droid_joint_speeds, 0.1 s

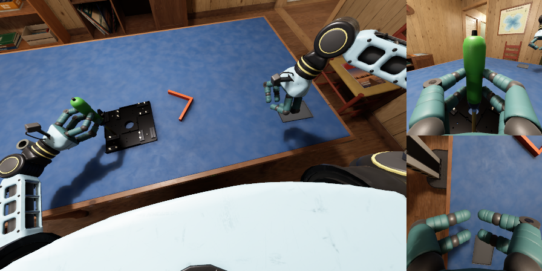R joints 41 88 -43 124 101 -82 28, 367 -303 951, -3 26 -97, 99 11 0, 9, tips 19 -13 109, 19 13 109, -19 13 109, -19 -13 109. L joints -14 30 18 99 122 -62 3, 473 283 937, 63 -78 1, -78 -63 0, 22, tips 19 19 130, 19 -19 130, -19 -19 131, -19 19 131. Torso joints 690. Base. Camera 113 -14 1369, 43 -10 -90, -22 -97 0

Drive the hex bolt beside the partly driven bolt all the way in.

[0.00, -0.02, 0.00, -0.01, -0.01, -0.02, 0.01, 0.92, 0.000, 0.000, 0.000, 0.000, 0.000, 0.000, 0.000, 0.000, 0.000, 0.000, 0.000, 0.000, 0.03, -0.04, -0.04, -0.11, -0.01, -0.04, -0.09, 0.94, 0.000, 0.000, 0.000, 0.000, 0.000, 0.000, 0.000, 0.000, 0.000, 0.000, 0.000, 0.000, 0.000, 0.000, 0.000, 0.00]
